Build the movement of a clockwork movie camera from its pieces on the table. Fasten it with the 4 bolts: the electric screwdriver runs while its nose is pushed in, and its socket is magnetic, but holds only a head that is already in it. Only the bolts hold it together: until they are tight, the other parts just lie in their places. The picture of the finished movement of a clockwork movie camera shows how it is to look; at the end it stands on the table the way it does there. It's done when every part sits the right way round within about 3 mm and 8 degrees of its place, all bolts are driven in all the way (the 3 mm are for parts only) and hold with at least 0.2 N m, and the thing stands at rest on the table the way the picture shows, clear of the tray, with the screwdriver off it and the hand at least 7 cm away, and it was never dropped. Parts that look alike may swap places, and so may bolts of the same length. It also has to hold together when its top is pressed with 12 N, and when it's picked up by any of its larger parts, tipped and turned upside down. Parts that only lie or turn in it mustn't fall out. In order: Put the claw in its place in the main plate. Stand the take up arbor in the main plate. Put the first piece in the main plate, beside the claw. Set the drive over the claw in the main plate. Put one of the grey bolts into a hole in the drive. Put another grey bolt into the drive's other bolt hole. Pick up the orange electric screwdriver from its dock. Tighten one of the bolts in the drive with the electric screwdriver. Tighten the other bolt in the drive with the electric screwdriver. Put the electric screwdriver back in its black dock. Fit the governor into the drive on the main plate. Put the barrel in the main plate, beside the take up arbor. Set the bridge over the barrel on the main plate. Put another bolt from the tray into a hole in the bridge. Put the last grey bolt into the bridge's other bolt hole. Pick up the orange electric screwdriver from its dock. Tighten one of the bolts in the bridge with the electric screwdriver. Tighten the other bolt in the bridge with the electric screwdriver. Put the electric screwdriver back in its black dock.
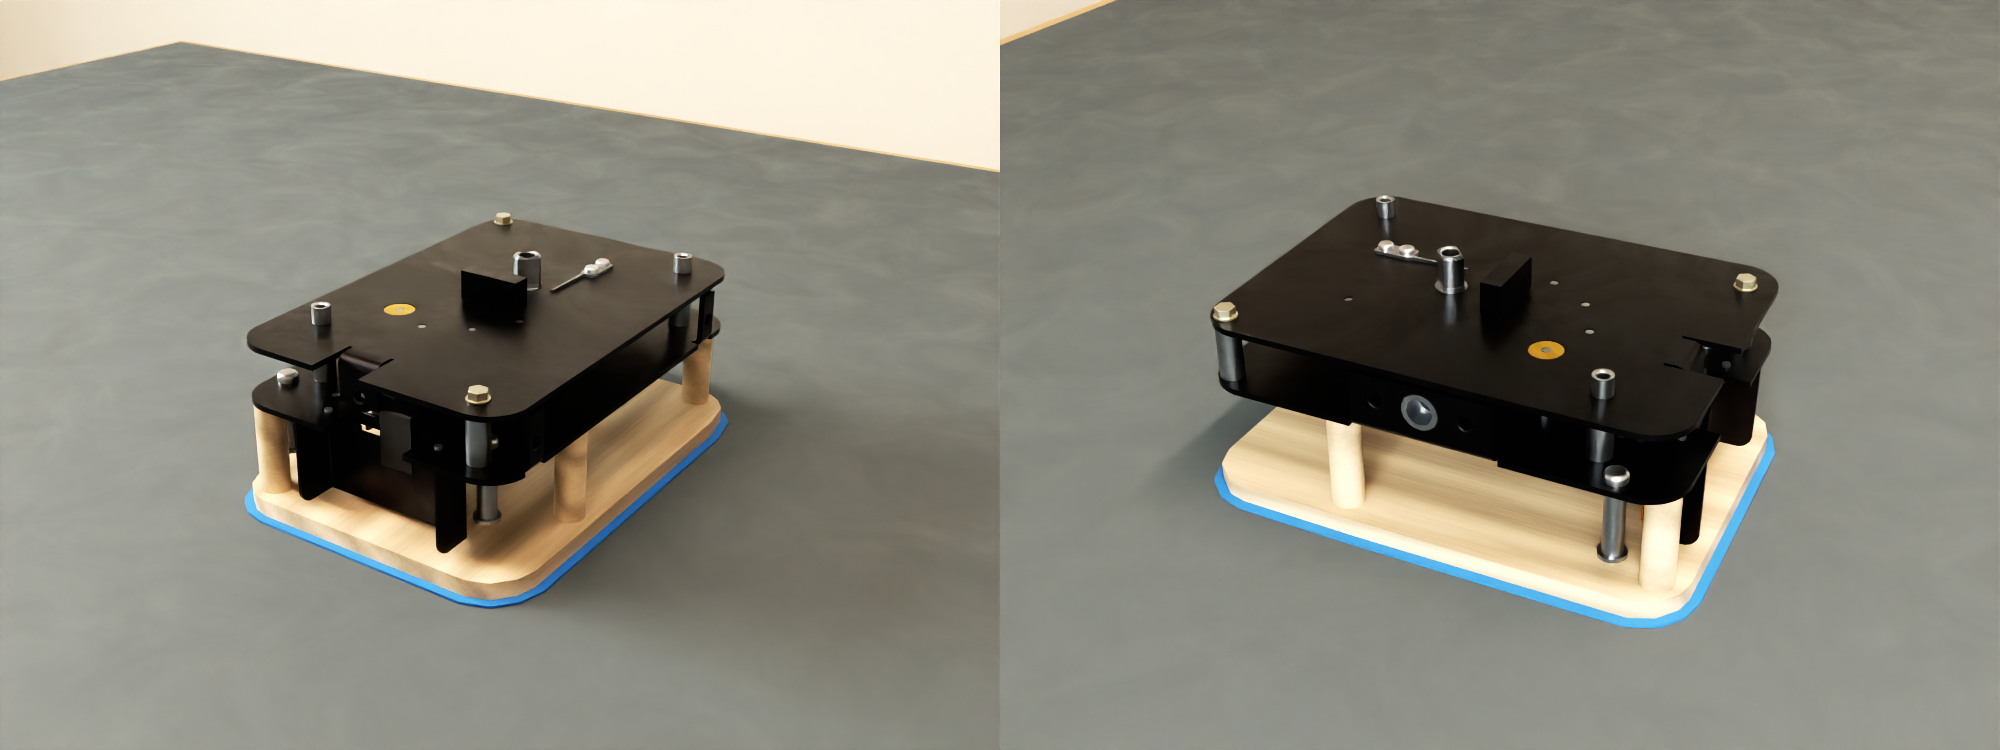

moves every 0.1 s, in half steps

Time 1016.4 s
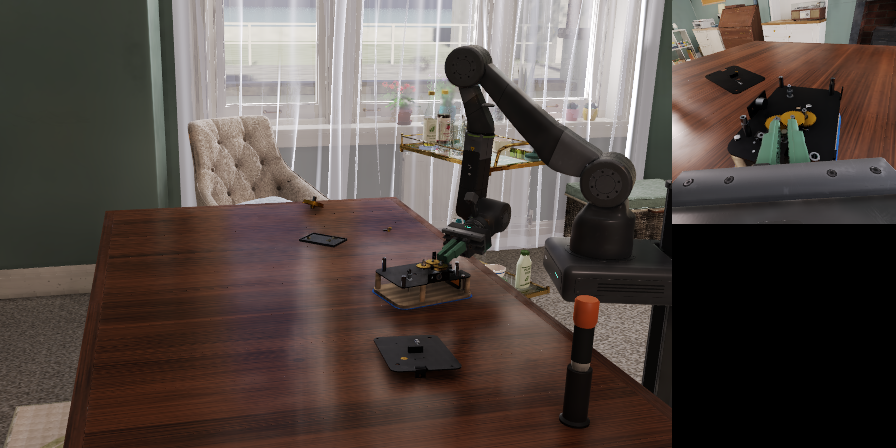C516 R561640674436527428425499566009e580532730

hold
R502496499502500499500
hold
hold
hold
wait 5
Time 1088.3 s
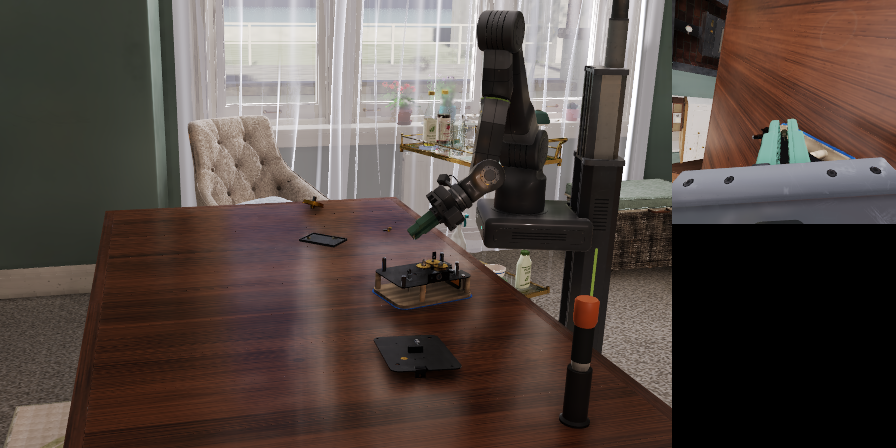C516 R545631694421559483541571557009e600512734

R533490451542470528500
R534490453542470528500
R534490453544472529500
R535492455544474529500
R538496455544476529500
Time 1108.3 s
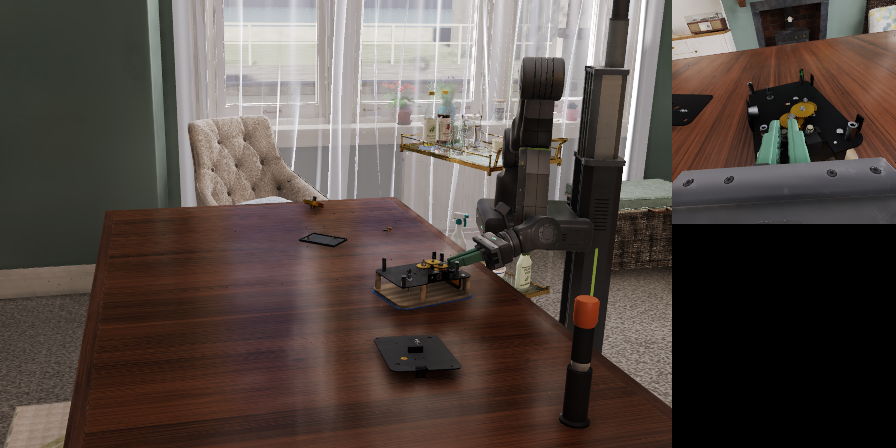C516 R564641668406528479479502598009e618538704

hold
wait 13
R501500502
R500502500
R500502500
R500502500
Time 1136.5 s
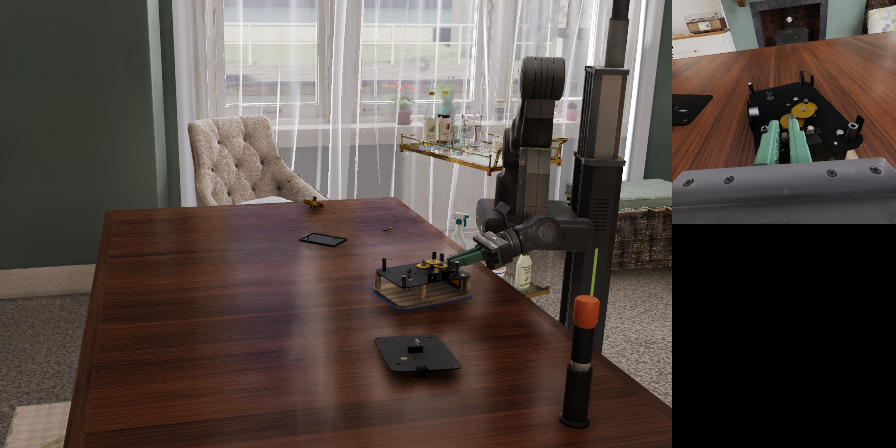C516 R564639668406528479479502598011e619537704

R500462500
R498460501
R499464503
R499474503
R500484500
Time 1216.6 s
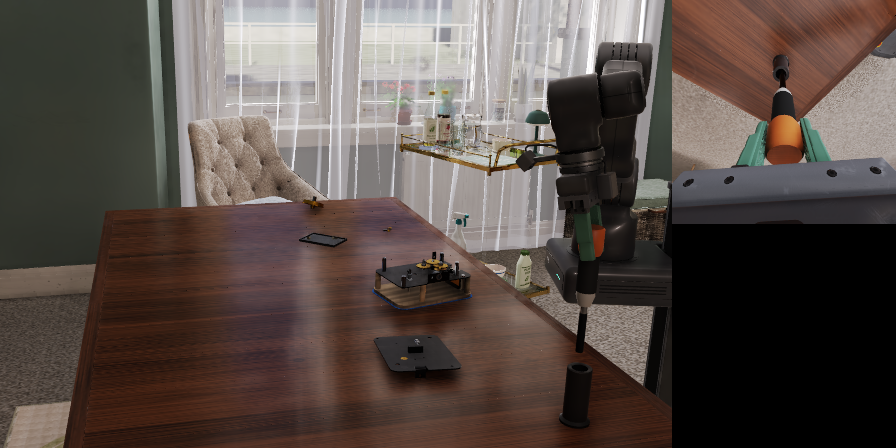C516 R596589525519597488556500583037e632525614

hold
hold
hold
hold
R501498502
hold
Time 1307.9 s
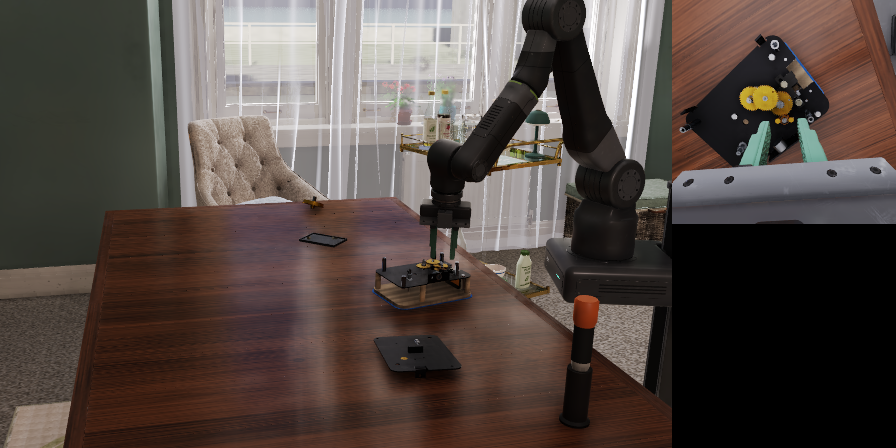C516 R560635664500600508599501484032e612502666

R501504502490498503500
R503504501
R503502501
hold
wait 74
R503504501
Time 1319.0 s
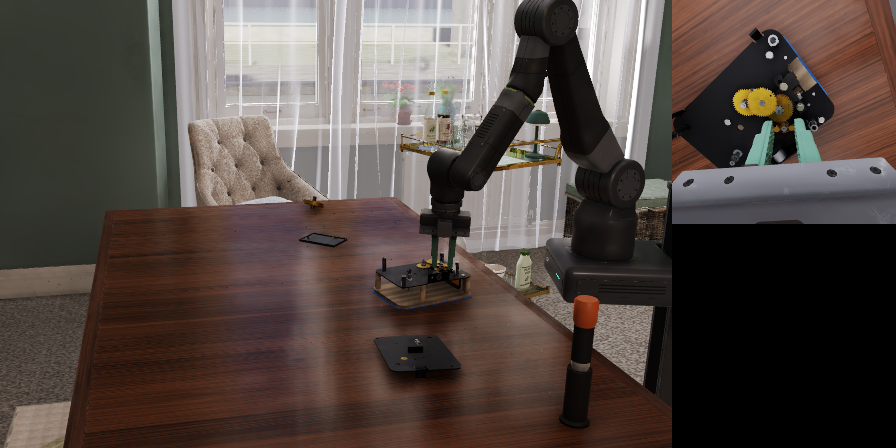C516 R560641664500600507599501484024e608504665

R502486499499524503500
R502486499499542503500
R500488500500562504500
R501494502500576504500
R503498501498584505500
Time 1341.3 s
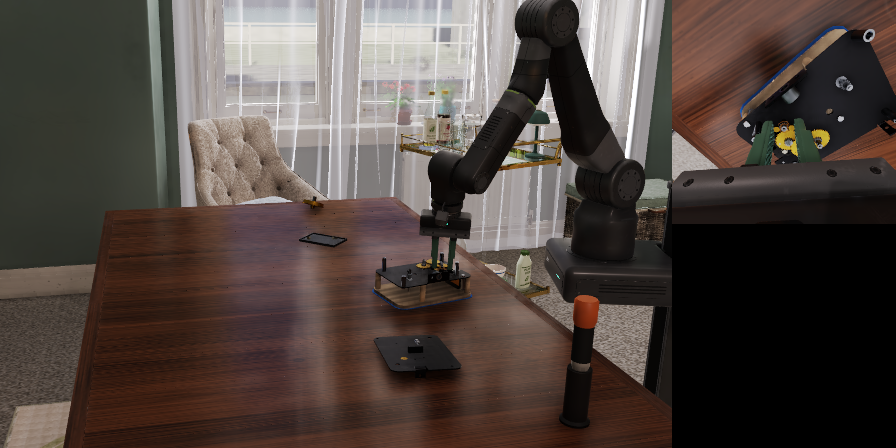C516 R559641663499599512401497517024e608504663

R502502499
hold
hold
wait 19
R503500501499500498514
R503500501499500498505
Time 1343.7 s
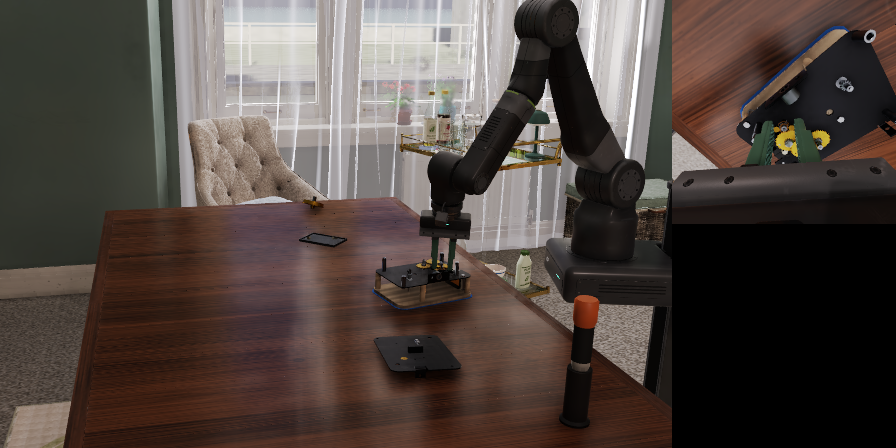C516 R559641663500599513401498517024e608505663

hold
hold
hold
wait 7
R501500502
hold
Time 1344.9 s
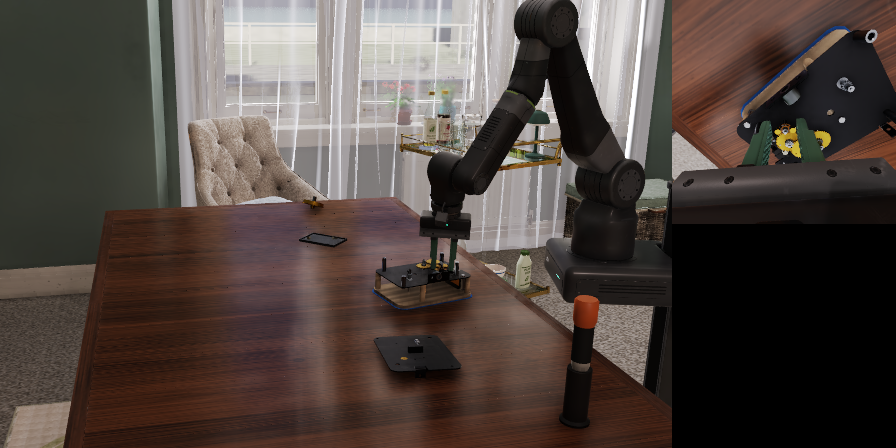C516 R560642663500599512401498517029e607505663

hold
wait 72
R503494501
R503490501
R501484502
R501478502498500501505
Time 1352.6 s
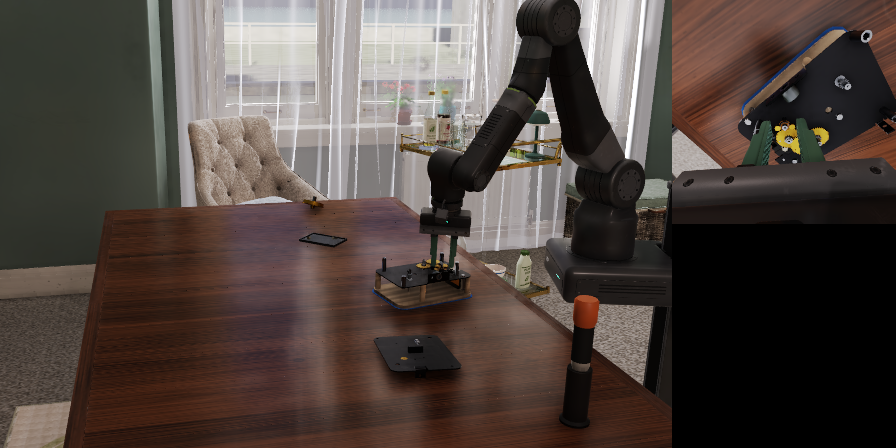C516 R559639663500599512401498517029e609504664

R502474504496498500500
R503476505491498500503
R500484504488498499500
R500494504490498498500
R502500504493500499500
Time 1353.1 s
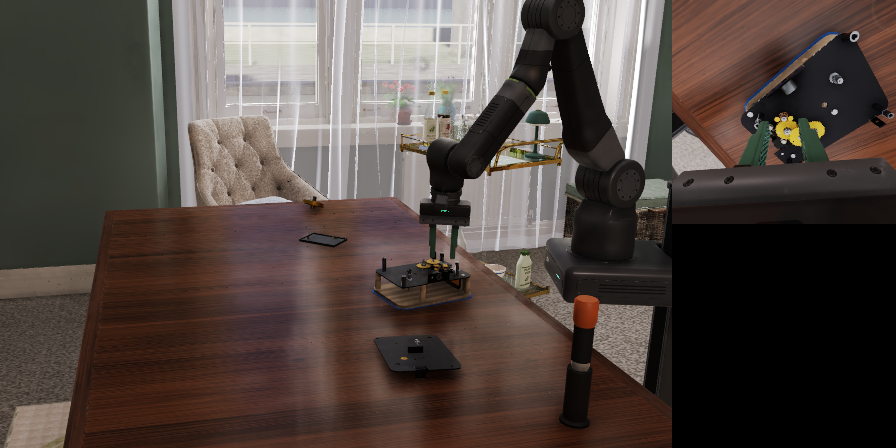C516 R559635664500600504401500515032e612501668

R502504504
hold
hold
R503500501
hold
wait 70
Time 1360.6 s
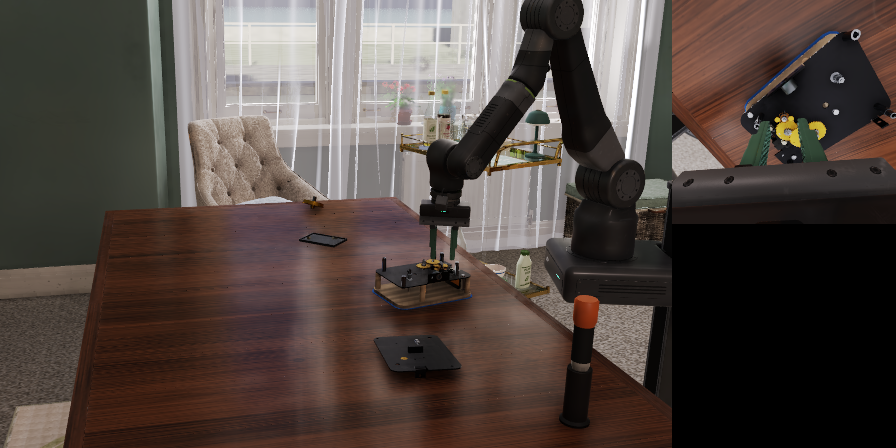C516 R560636664500600503401500515032e611501668

R500502500497498499500
R500508500
R502512499496500500500
R502516499495500503500
R500516500
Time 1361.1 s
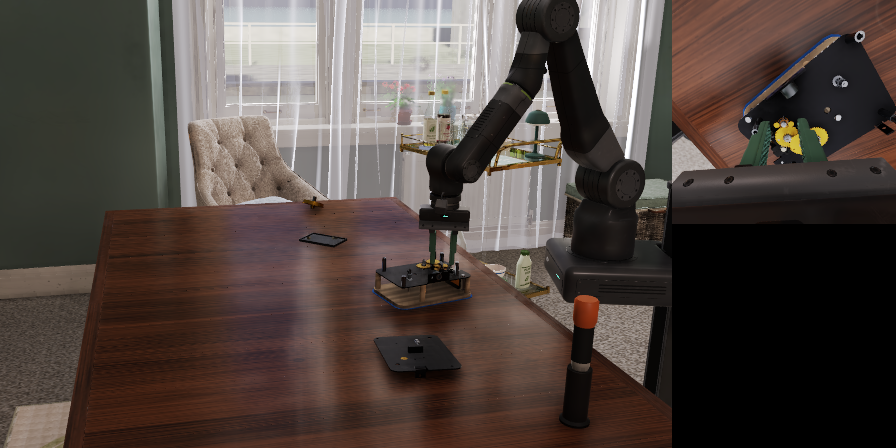C516 R559639664500600500401500515032e609502668

R501514502497500499500
R501510502497500499500
R501508502
R503504501
hold
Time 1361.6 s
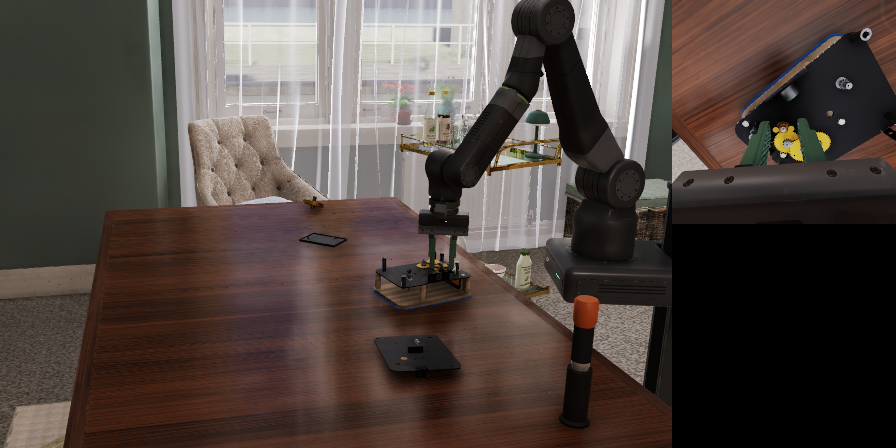C516 R559642664500600499401500515032e607504668

R503498501500500500496
hold
hold
hold
R501500502500500500496
hold
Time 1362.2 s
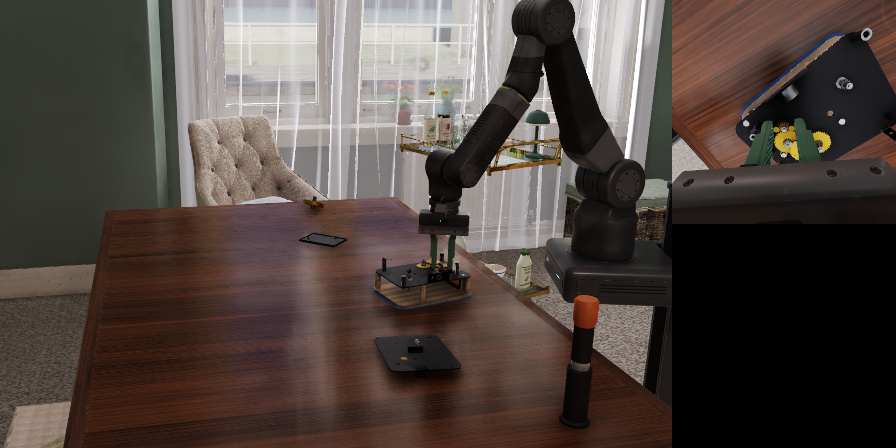C516 R559642664500600499401500514025e607504668

R501500502501500502496
hold
hold
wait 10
R500498500500500500490
R501496502
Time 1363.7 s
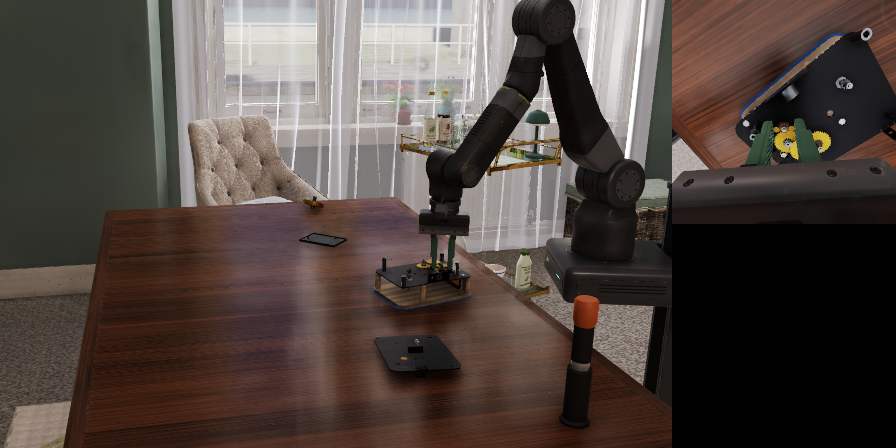C516 R559642664500600499401500515025e607504668

R501492502498494501500
R501486502498482501500
R503486501500466500500
R503488501501446502500
R500492500501428502500
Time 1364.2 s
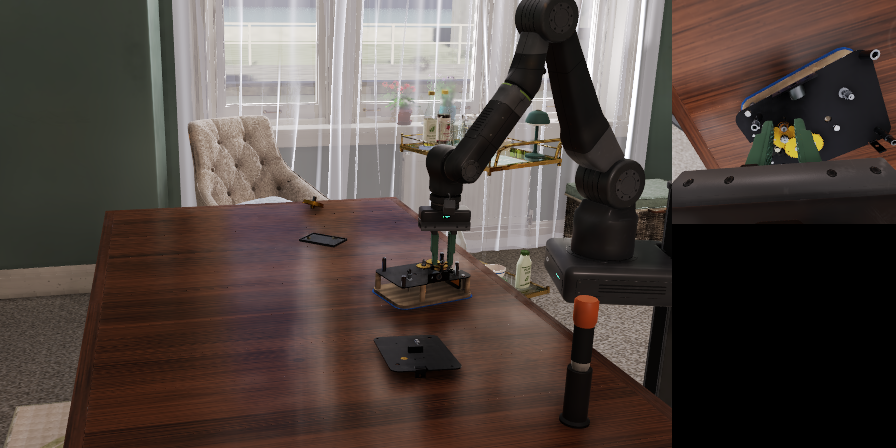C516 R559639664500600499401499488024e609502669

R502496499500418500500
R503498501500414500500
R501498502498412501500
R501498502498412501500
R503500501501412502500
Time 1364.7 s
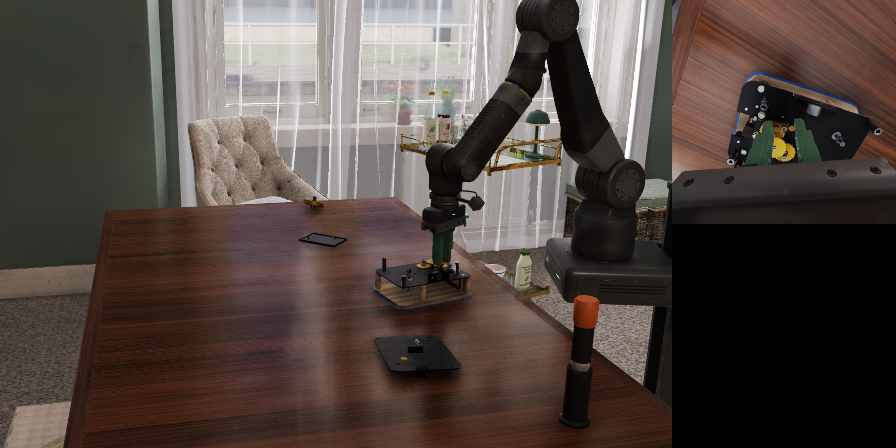C516 R559639664500600498441498419024e609502669

R503500501501412502500
R503498501500412500500
R501498502498412501500
R501498502499412503500
R501498502501412502500
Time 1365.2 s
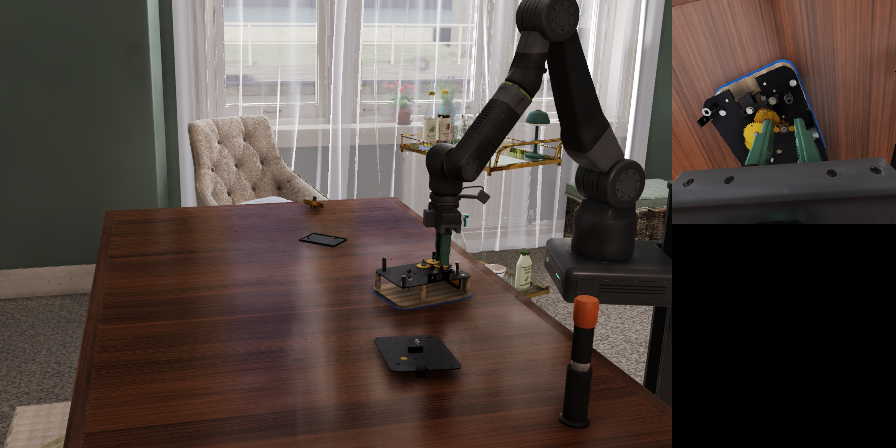C516 R560639664500600498522498403024e609502669

R502500499501412502500
R502500499500412500500
R501498502500412500500
R501498502499416503500
R501498502499424503500
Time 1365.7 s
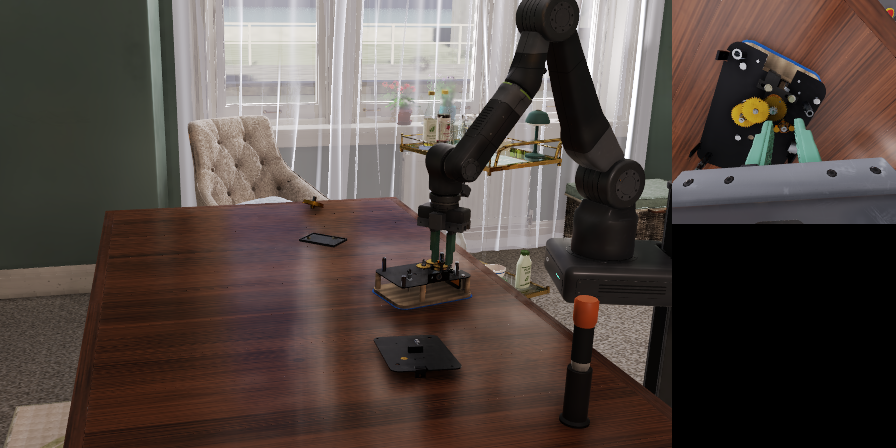C516 R559639664500600498587499452024e609502669

R503498501500438500500
R503498501500458500500
R501498502500476500500
R501498502500490500500
hold
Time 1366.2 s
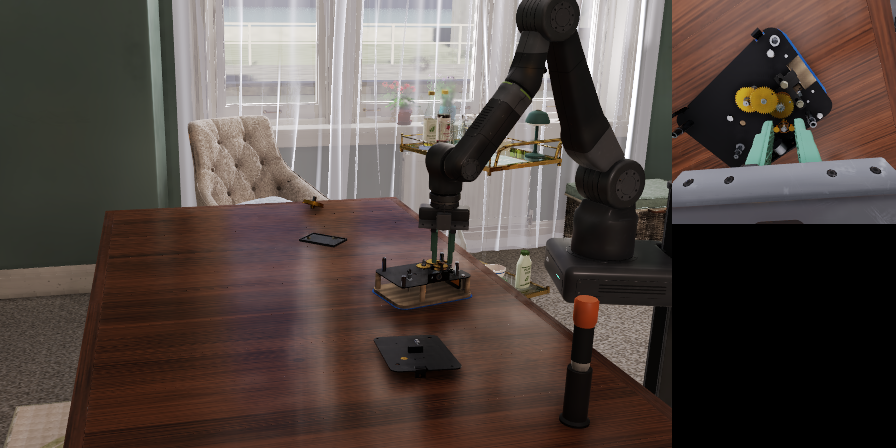C516 R560638664501600498599499485024e609502669

hold
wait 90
R502500499501498502500
R502502499507498501500
R502502499514500502500
R501504497519500501500
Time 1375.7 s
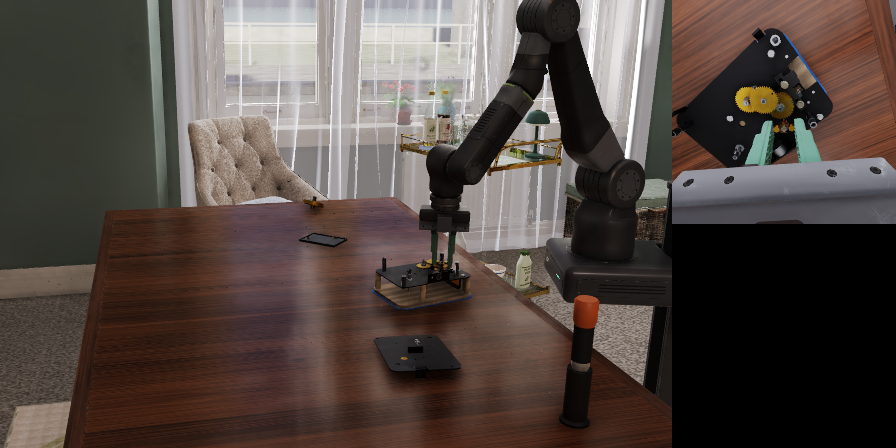C516 R560639664500600504599501486024e609503667

R500506500519500501500
R500506500512500501500
R501504502504500500500
R502502504
hold
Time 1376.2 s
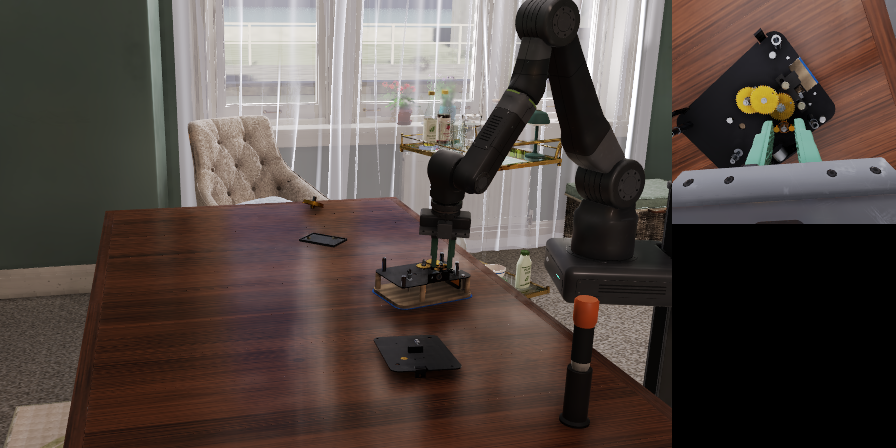C516 R559641663500599514599502486024e608504663

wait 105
R503500501
hold
R505502502
hold
R503502501
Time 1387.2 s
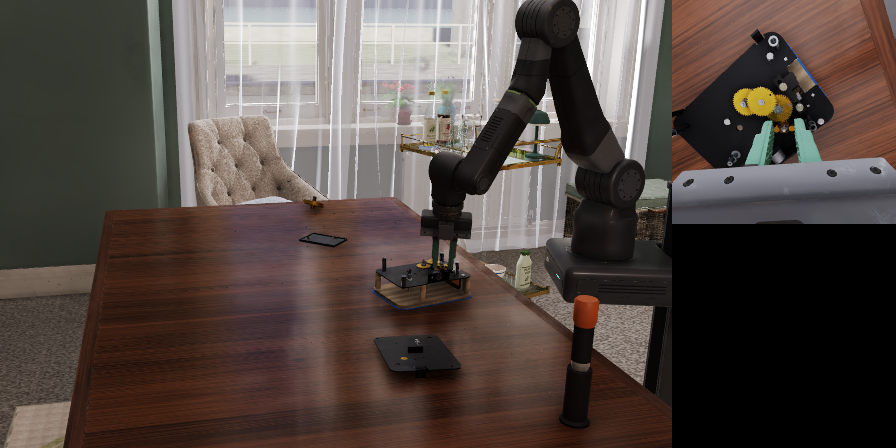C516 R560641664500599513599502486024e608505663

R500502500
R500502500
R500504500
hold
hold
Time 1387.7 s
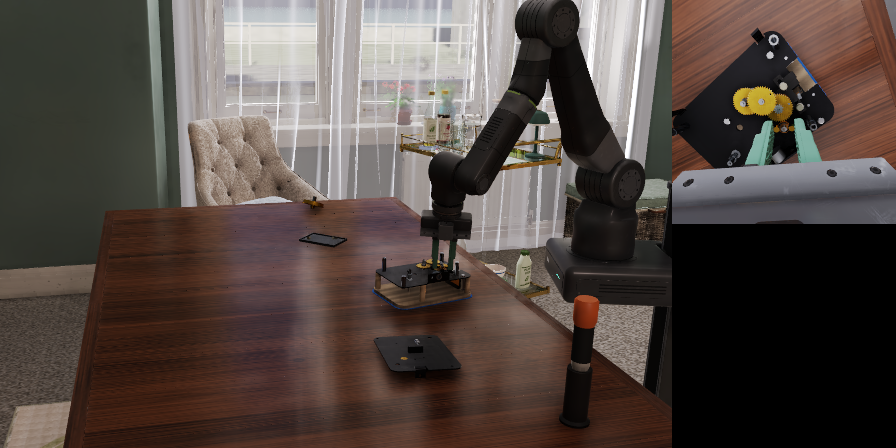C516 R560641663500599514599502486024e608505663

hold
hold
hold
hold
hold
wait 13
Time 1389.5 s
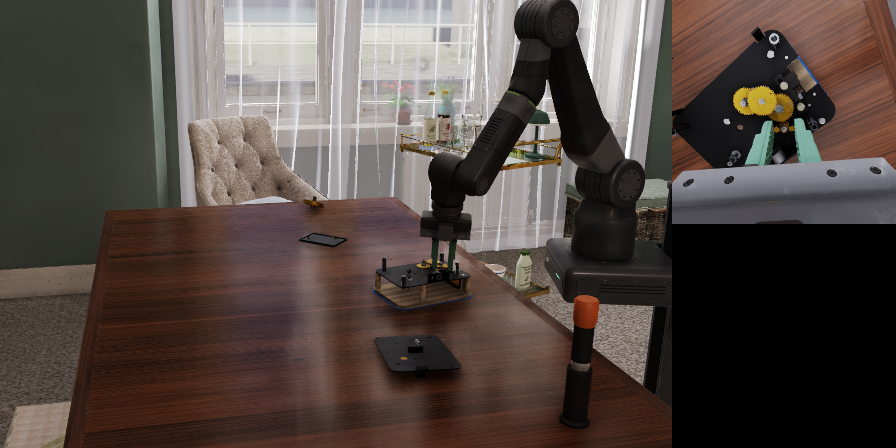C516 R560642663499599513599502486024e607505663

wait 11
R503500501500500500515
R501500502500500500505
hold
hold
hold
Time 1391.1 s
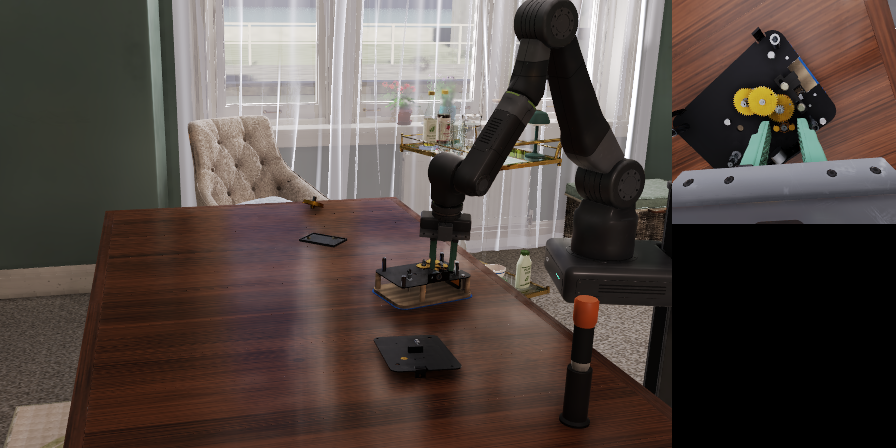C516 R560642664500599513599502486029e607505663

R503498501
hold
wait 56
R503494501
R503486501
R503480501
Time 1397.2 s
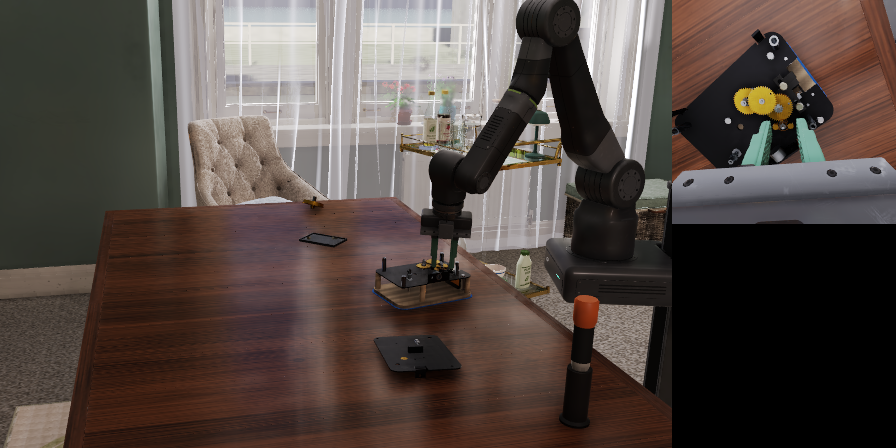C516 R560640663500599513599502486029e608504663

R503476501497500499505
R503474501494500501500
R501478502494500501503
R501490502493500499500
R499500503493502499500
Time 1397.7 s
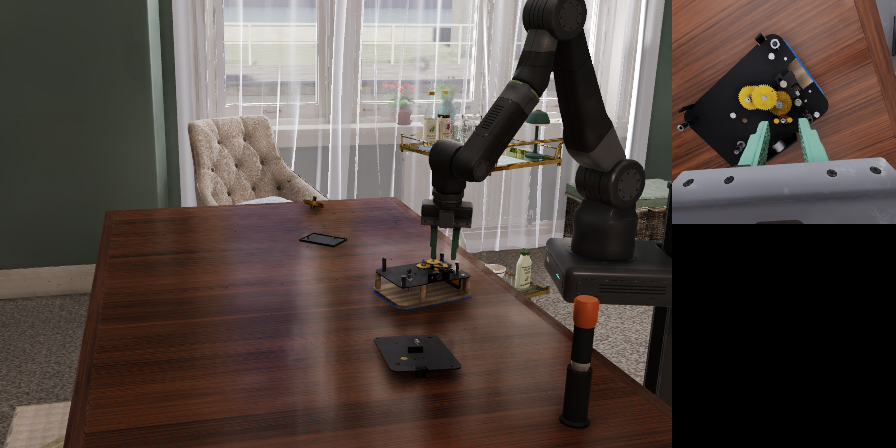C516 R560636663500600508599501486032e612501666

R499502503
R501502502498500501500
hold
R503500501
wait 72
R501504502
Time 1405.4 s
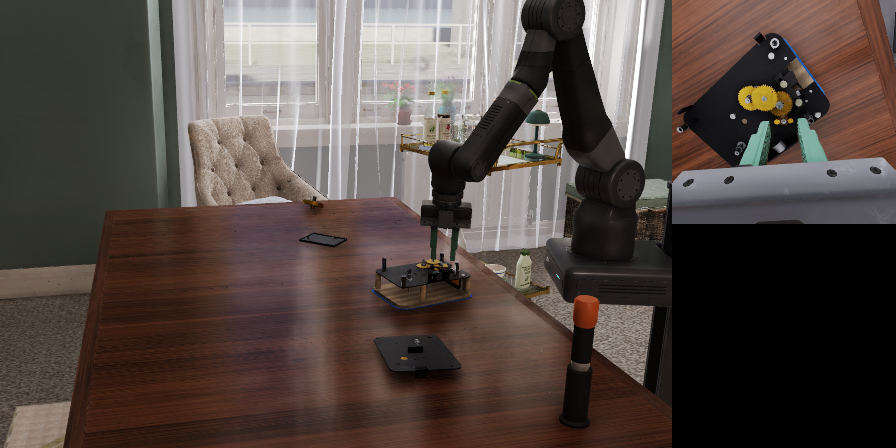C516 R560636664499600507599502485032e612501667

R503510501
R503516501
R503518501
R501516502
R501514502
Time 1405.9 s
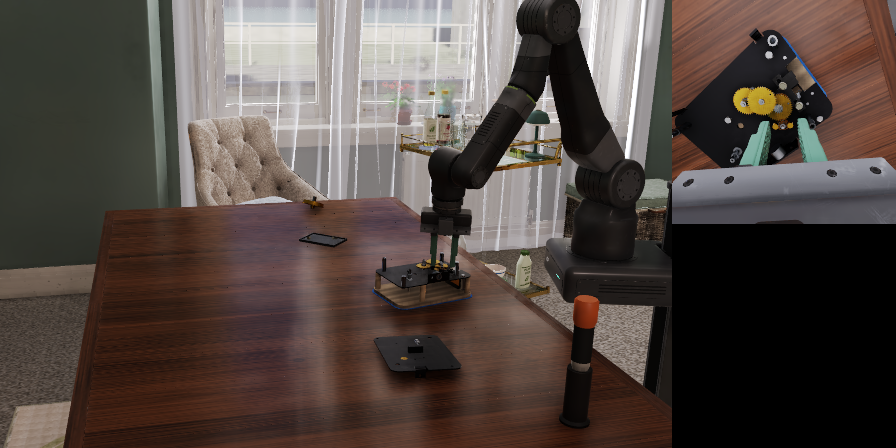C516 R560640664499600507599502485032e609503665

R501510502
R501504502
R501500502
R501500502500500500496
hold
hold
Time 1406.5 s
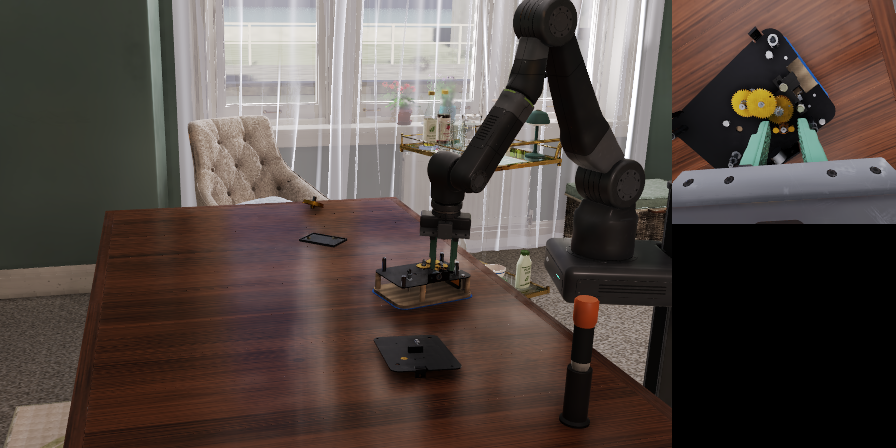C516 R560642664500600507599501485032e607504665

hold
hold
R503498501500500500496
hold
R503500501500500500496
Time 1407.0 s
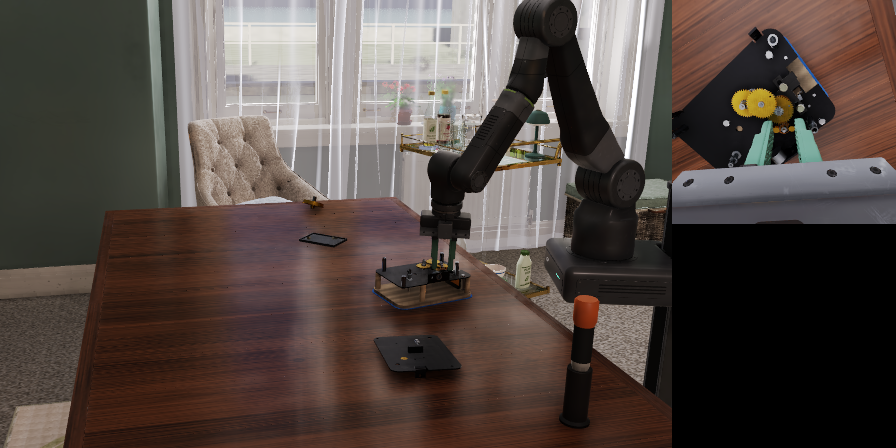C516 R560642664499600507599502485025e607504665

hold
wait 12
R502498499500500500490
R502494499
R502490499500504500500
R502486499500516500500
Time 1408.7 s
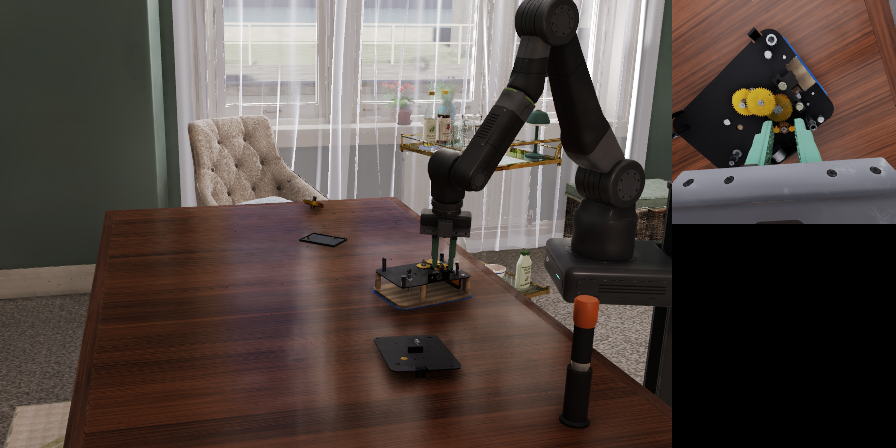C516 R560641663500600507598501482024e608504665

R500486500499532503500
R500486500500552504500
R502490499500570504500
R502496499498580505500
R501500502499586507500
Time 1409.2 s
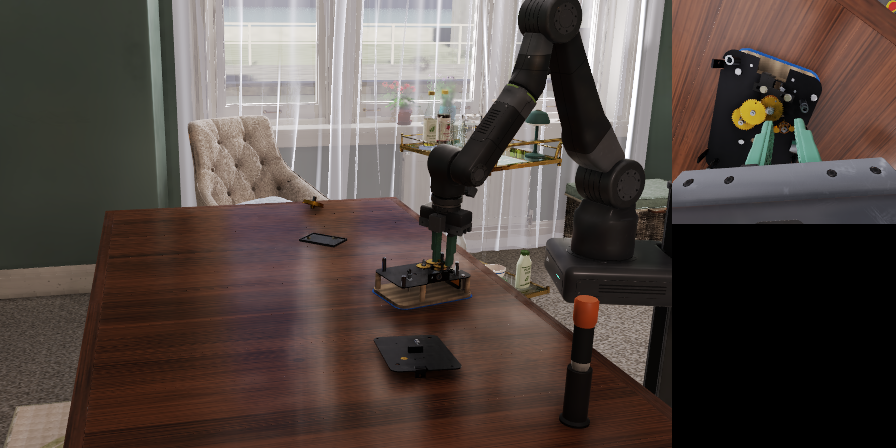C516 R560639663500600507570505429024e610503666

R501500502501588506500
R501500502501588506500
R501498502499588507500
R503498501499588507500
R503498501499588507500
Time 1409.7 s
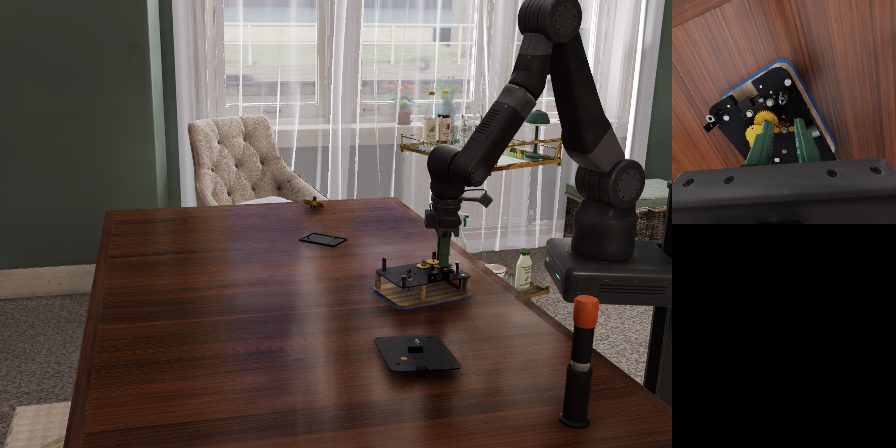C516 R560639663499600507493507401024e610503666

R501498502499588507500
R501498502499588507500
R501498502499588507500
R501498502499588507500
R501498502499588507500
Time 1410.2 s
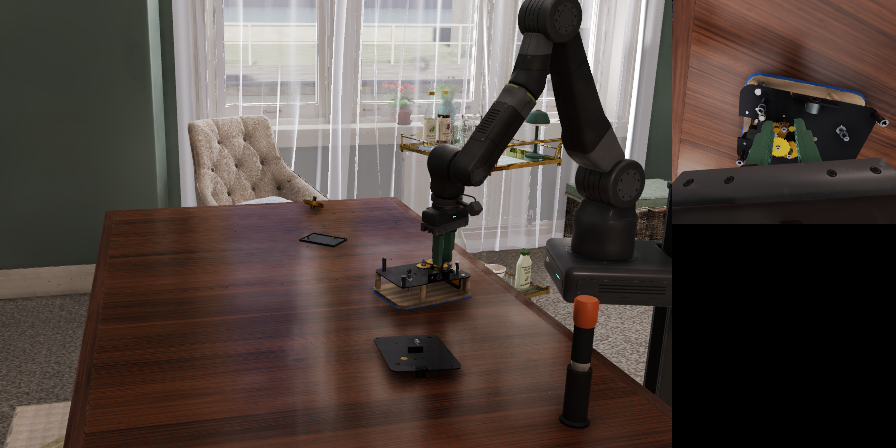C516 R559638663499600507420504440024e610503666

R503500501499588507500
R503500501499586507500
R503498501500578504500
R501498502500564504500
R501498502500544504500
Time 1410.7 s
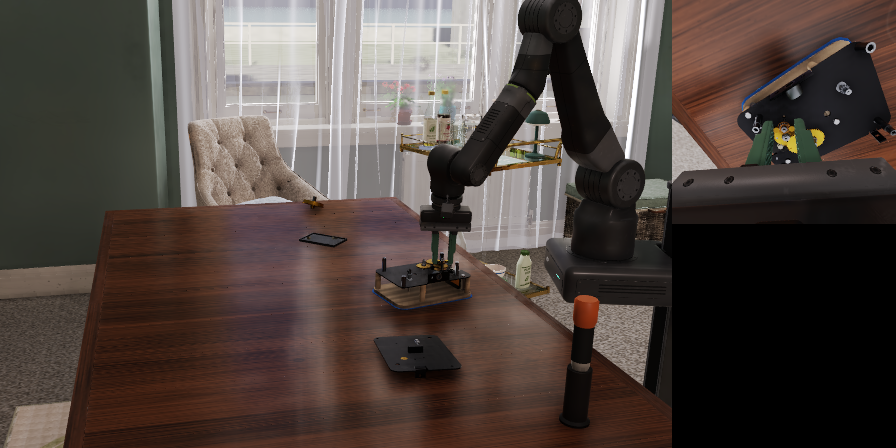C516 R560638663500600508400499507024e610503666

R503498501499524503500
R503498501500510500500
hold
hold
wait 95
R500498500501500502500
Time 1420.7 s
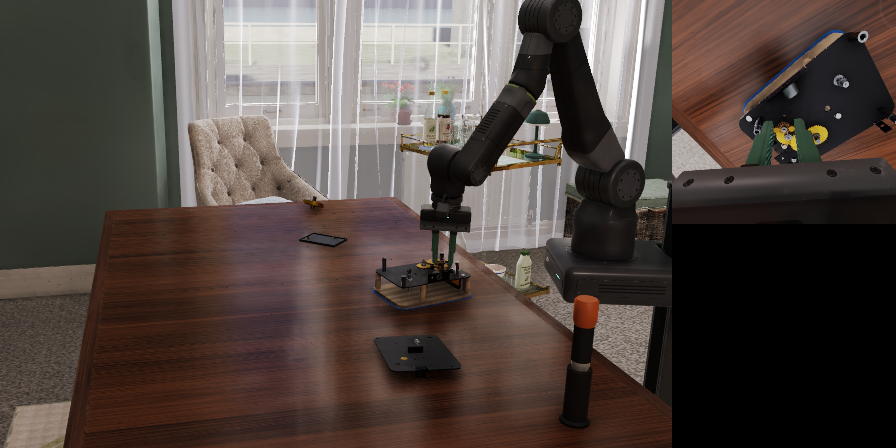C516 R560638663500600508401499515024e610503666

R502500499504500503500
R502504499508500503500
R502508499510502502500
R502508499508500503500
R503508501
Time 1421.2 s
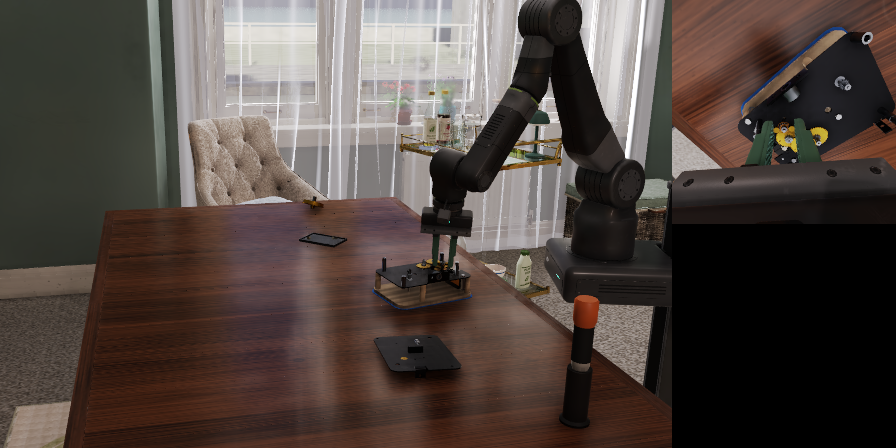C516 R560640663498599514401496515024e609504663

R502506504
hold
hold
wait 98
R501500502
R499502503
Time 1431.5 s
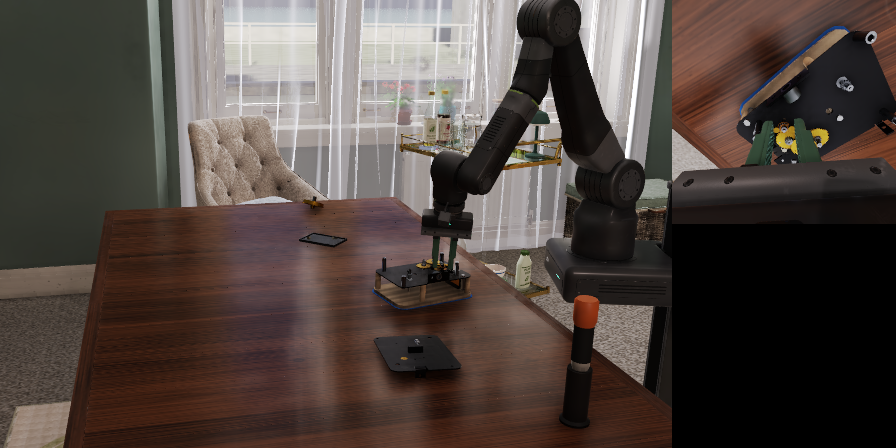C516 R560641663498599515401496514024e609504663

R498504501
hold
R501500502
R501502502
hold
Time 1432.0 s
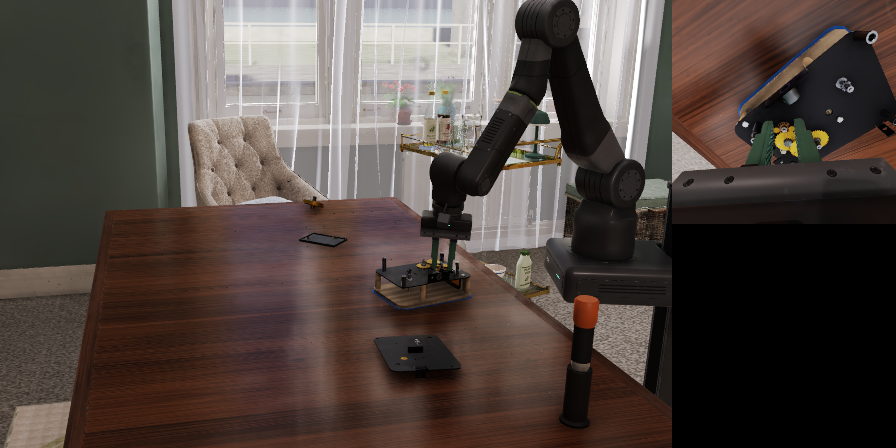C516 R559642663498599515401496514024e608505662

R499502503
hold
R498500501
hold
R498500501501500502500
hold
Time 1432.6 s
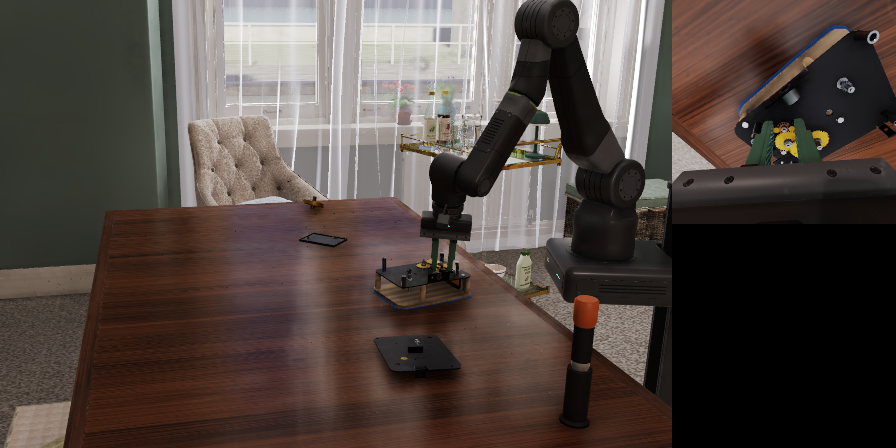C516 R559642663498599515401496515024e607505662

hold
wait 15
R498502501501500502515
R498502501501500502505
hold
hold
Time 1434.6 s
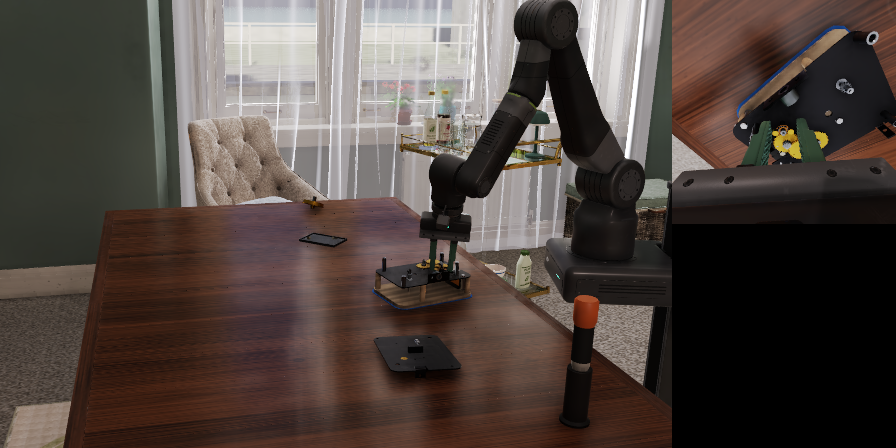C516 R559642663498599515401495515029e607505662

R503498501
hold
hold
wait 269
R501496502
R500492500
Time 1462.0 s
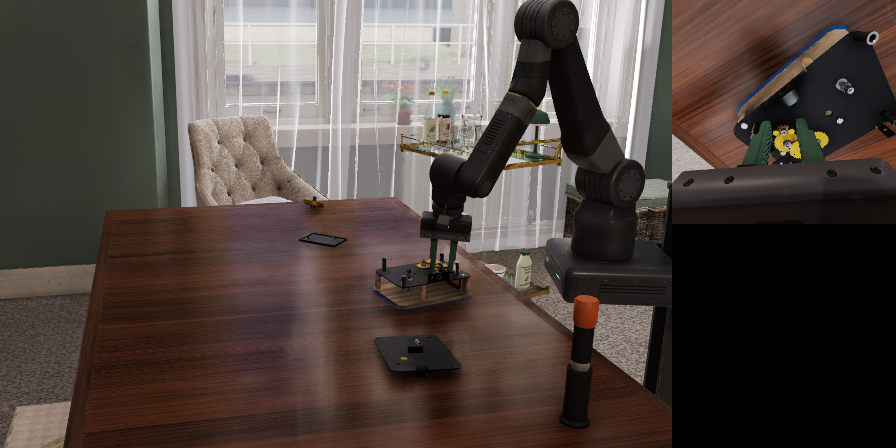C516 R559642663497599515401495515029e607505662

R502482499
R502472499
R501466502
R501464502
R502468499
